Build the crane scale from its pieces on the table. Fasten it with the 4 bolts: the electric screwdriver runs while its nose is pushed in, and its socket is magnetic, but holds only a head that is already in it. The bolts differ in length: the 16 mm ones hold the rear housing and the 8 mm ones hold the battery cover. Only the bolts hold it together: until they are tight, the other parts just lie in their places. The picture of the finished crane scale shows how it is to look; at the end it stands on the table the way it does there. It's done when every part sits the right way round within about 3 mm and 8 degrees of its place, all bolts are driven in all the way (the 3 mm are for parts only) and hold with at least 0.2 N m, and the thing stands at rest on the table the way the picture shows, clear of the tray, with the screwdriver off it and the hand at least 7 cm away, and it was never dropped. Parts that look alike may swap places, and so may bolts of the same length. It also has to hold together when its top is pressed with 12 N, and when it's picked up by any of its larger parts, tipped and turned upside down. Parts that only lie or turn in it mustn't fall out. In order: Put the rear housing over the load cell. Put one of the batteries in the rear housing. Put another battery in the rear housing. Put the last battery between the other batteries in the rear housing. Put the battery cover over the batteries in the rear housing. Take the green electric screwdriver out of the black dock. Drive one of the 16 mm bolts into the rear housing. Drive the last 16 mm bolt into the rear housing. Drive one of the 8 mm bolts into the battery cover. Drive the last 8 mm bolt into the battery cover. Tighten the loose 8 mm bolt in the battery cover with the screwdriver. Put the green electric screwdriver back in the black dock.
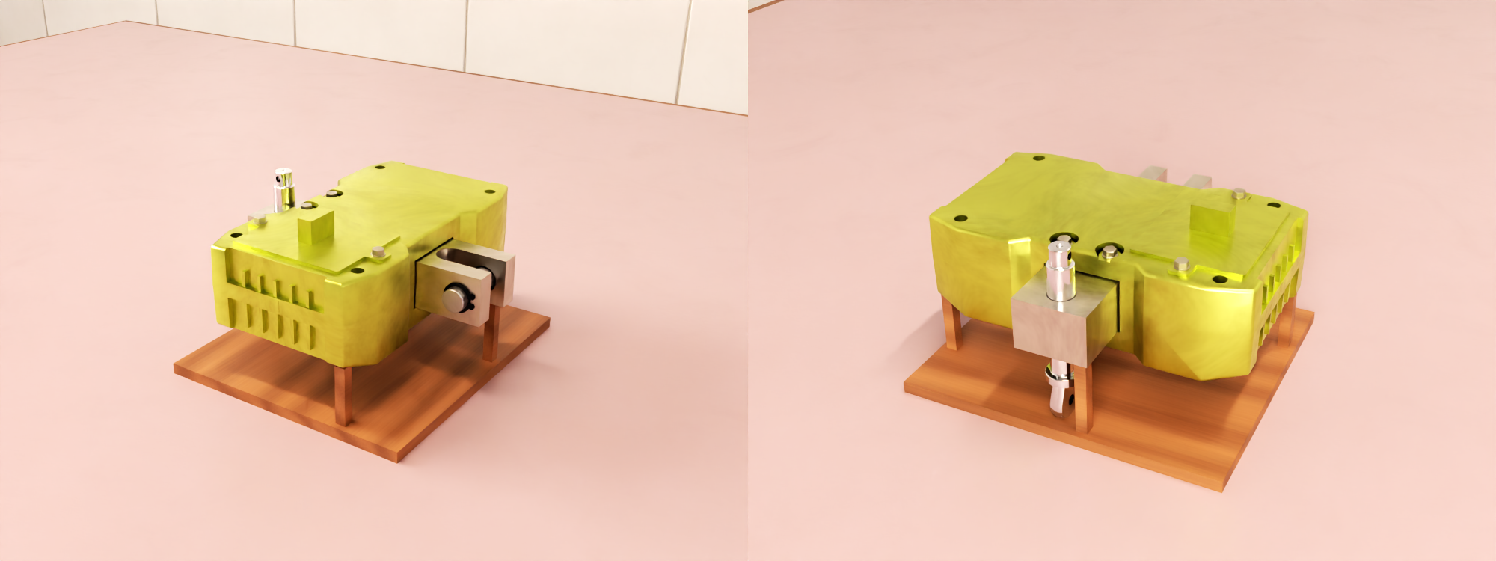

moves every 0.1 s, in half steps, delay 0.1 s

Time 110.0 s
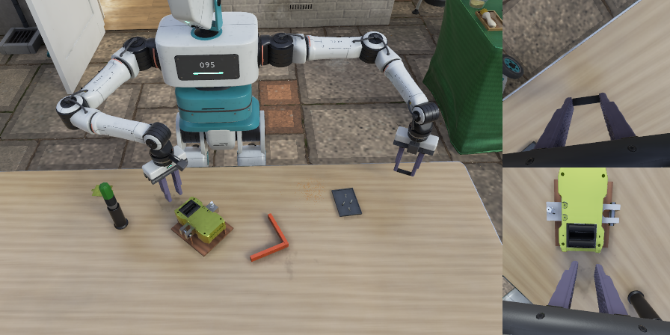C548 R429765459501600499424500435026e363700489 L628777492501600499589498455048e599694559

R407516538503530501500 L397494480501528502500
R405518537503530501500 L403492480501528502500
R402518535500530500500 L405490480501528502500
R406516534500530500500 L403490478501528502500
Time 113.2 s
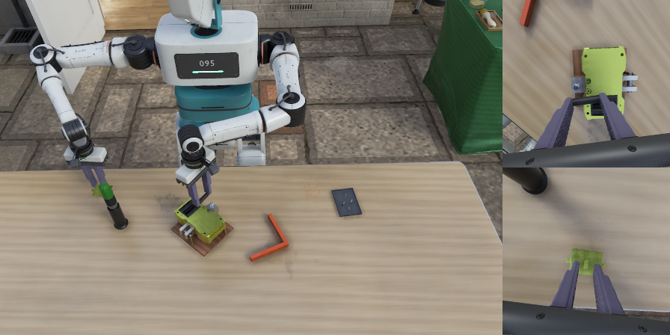C548 R357785488499600499400499508026e323694551 L453761453500600500441500419048e525693480

L449526491499514503500
L477528495499506503500
L497524497498502501500
hold
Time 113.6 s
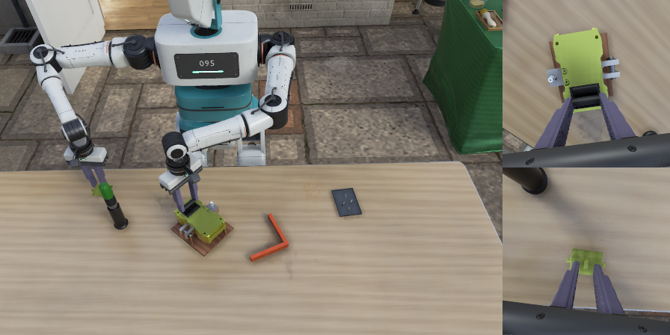C548 R357785488499600499400499508026e323694551 L444766451500600500434500425048e513696481

hold
L500500500
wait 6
L500506500
L501510502501498502500
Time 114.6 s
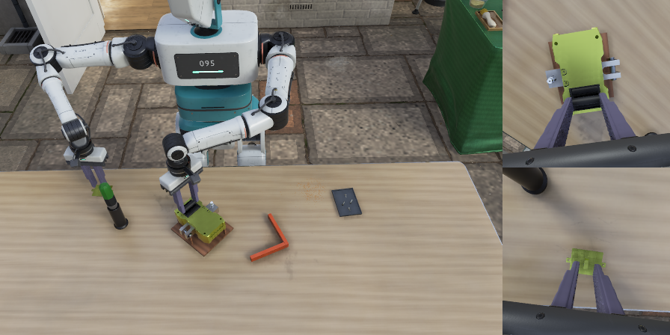C548 R357785488499600499400500508026e323694551 L444767451500600499434499425048e513696481

L500508500
L500506500
L498506501
L498506501
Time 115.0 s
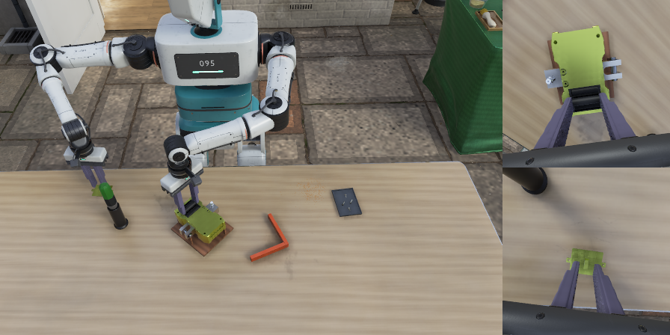C548 R357785488499600499400500508026e323694551 L444769451499600500435499424048e513697481

L500504500
L503504501
hold
L500504500
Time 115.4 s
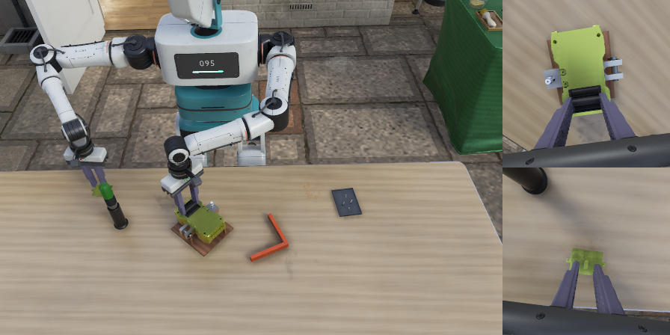C548 R357785488499600499400500508026e323694551 L445770451499600499435499424048e513698481

L498504501
L501504502
hold
hold
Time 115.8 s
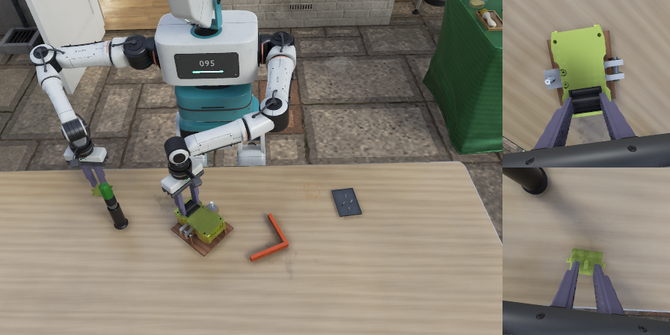C548 R357785488499600499400500508026e323694551 L445771451499600499435499424048e513698481

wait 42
R500506500 L500500500500500500514
R499516498 L500500500500500500506
R499524498
R500528500
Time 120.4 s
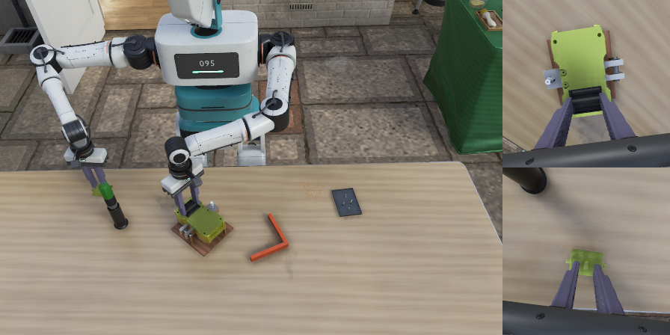C548 R357786487499600499400500508026e323695550 L445771451499600499435499424048e513698481

R500524500
R499512498
hold
hold
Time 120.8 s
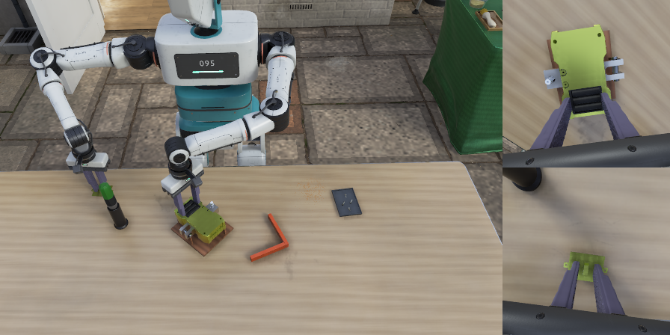C548 R357791487499600499400500508026e324696548 L445771451499600499435499424054e513698481

R501500502500500500482
hold
R500500500
hold
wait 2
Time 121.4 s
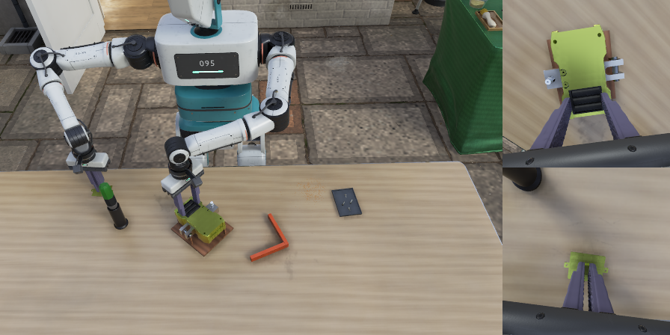C548 R357791487499600499400499508008e324696549 L445771451499600499435499424054e513698481

R500500500500500500497
hold
hold
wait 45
R500492500 L500492500
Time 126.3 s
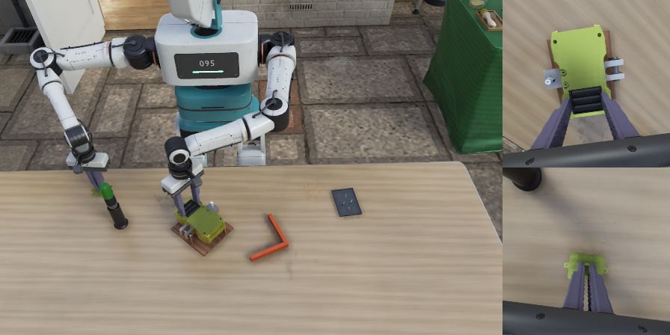C548 R357791487499600499400499508007e324696549 L445771451499600499435499424054e513698481

R500480500 L501482502
R506460500500498500500 L513466502
R517444495500496500500 L533456504500498500540
R543448482500488500500 L561472508500496500540
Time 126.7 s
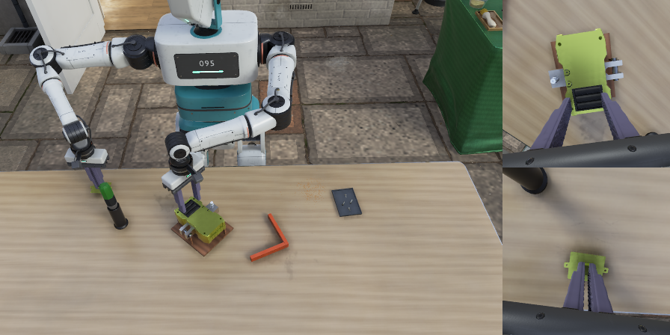C548 R358784487499600499400500507007e323695550 L447766452499600499435499424054e515696480

R566466471502478499500 L585494511502496499540
R583476465502474499500 L598508513502494499540
R587478464500472500500 L601510514502494499540
R588478466500472500500 L599508515502494499531
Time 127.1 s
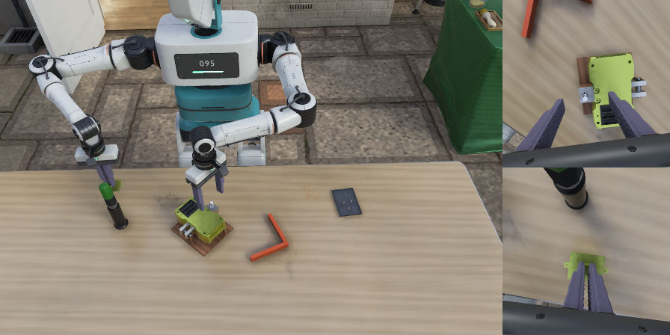C548 R373777481500600499400500491007e325698540 L465764454499600499438498422090e533694481

R588480466500472500500e533512412 L599508515501494497500
R589480463500472500500 L598508513501494497500e586502533
R591478463500472500500e550510413 L598508513502494499500
R593480462500472500500 L597510513500494500500
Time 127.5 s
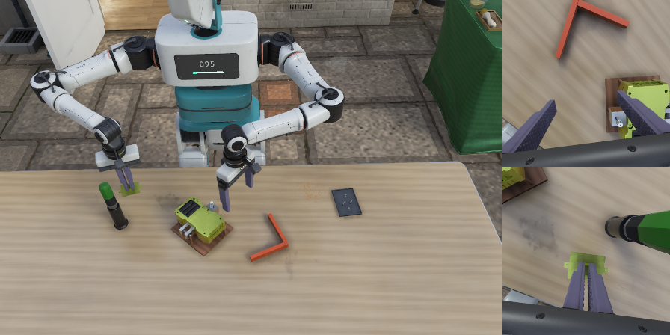C548 R393772473499600499405499469007e332700521 L487765457499600499442498419110e553696487

R590484461502472499500 L598516517501496497500
R591480456499474498500 L601510514501496497500
R594482458499474498500 L603508513502494499500
R594484458500472500500 L602510510502494499500
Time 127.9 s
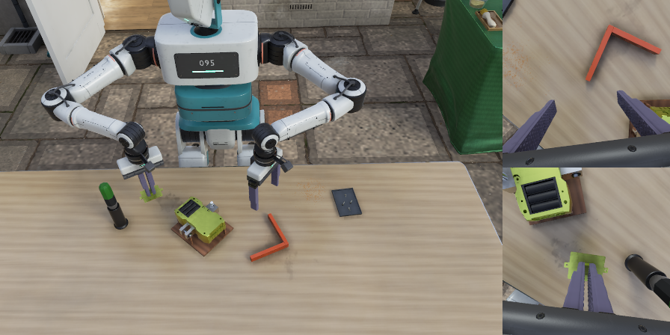C548 R413768464500600500413500450007e346703502 L509768460499600499445499417110e571696498

R592484458500472500500 L599512508502494499500
R589482463499472498500 L598512511499494498500
R584480467497472499500 L598510513499494498500
R571496471498476501500 L601508514500494500500
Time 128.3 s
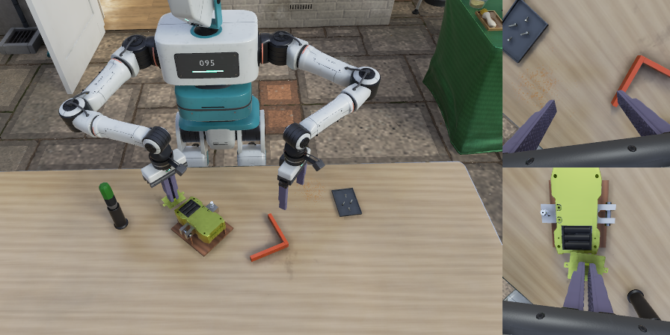C548 R433764455500600501426501433007e365702489 L531771463499600499448499414110e584696512

R555518474498482501500 L598508513502494499500
R532526483499490498500 L597510513501494497500
R511526494 L597510513499494498500
R501518497 L598510513500494500500
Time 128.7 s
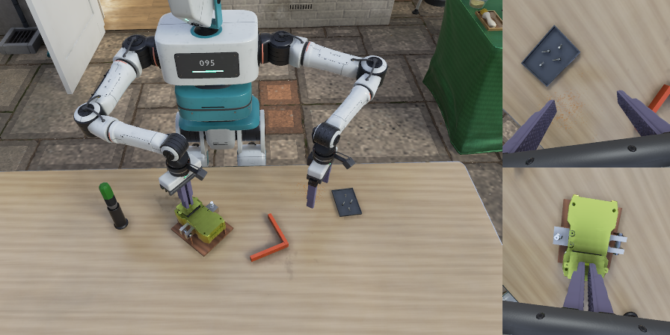C548 R443767451499600501434500425007e377703484 L553773466500600499452499412110e592696527

L599510515500494500500
R500500500498500501500 L588516514499496498500
L573522512499496498500
L546524506
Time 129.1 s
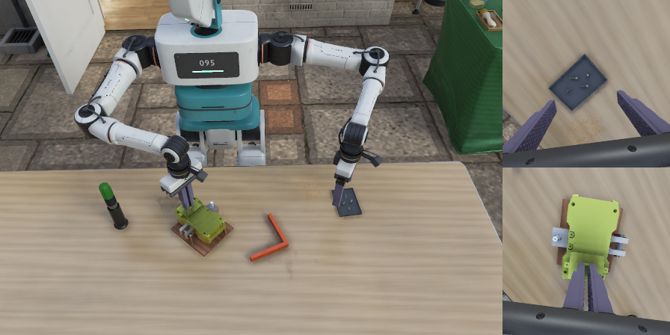C548 R444769451500600500434500424007e377704484 L574776469499600499456499410110e596695538

L520526504
L504518501
hold
hold
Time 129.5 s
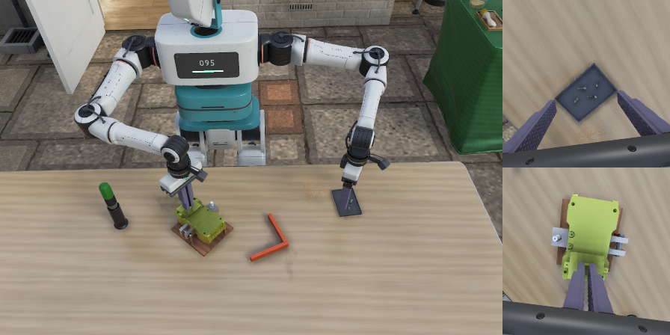C548 R444769451500600500434500425007e377704484 L578780469500600499456499410110e597696540

hold
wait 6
R501504502
R503506503499500498500
R501506504
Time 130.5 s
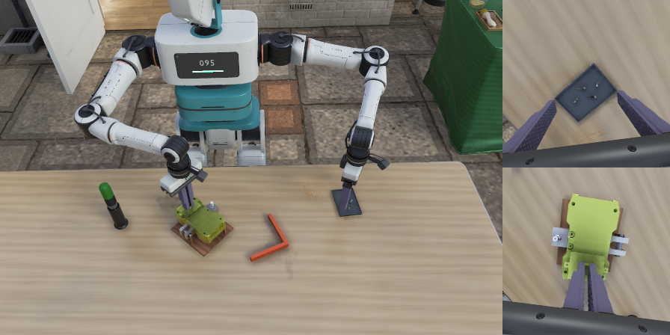C548 R444769451500600500434500425007e377704484 L578780469500600499456499410110e597696540

R501506502
R500508500
R498506501
R498504501
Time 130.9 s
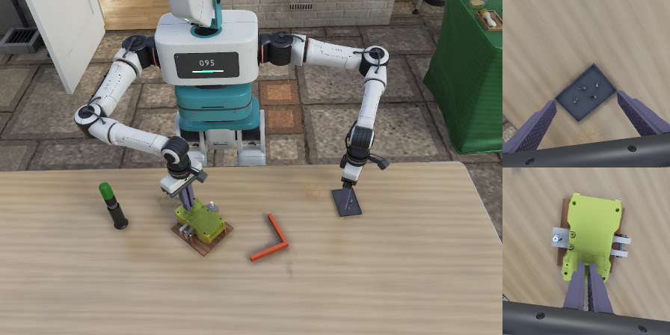C548 R444771451500600500434500425007e376705484 L578780469500600499456499410110e597696540

hold
hold
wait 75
R500502500500500500513
hold
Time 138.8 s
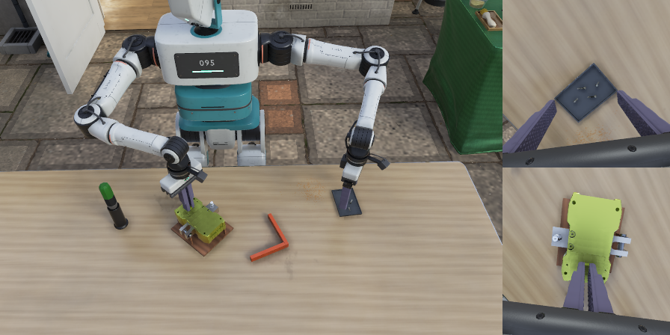C548 R444771451500600500434500425007e376705484 L578780469500600499456499410110e597696540

hold
hold
hold
R500490500 L500494500
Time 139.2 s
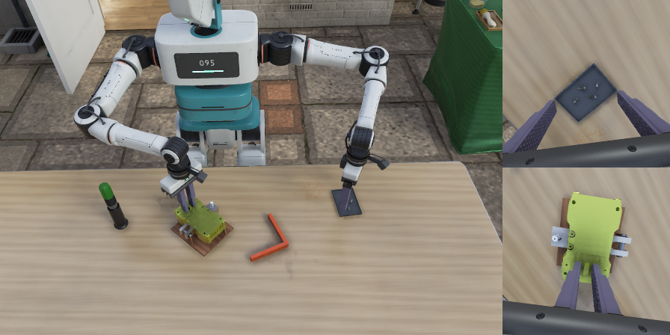C548 R444771451500600500434500425020e376705484 L578780469500600499456499410110e597696540

R500480500 L500486500500498500500
R494458500500502500500 L498478501500484500500
R484438501500504500536 L498474501500466500460
R454436500500506500500 L499482503500452500460
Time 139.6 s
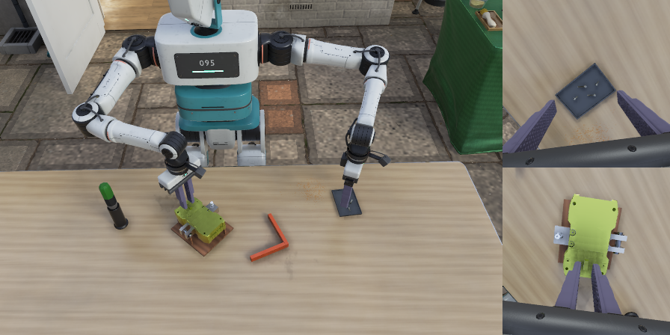C548 R443764451500600499434500425020e376703484 L578777469500600499464499407110e597696541

R424444499500510500500 L498496501500442500460
R406452494500512500500 L496504499500438500500
R403454493503512501500 L496506499500436500460e498494494
R406454496503512501500 L498508501500436500460
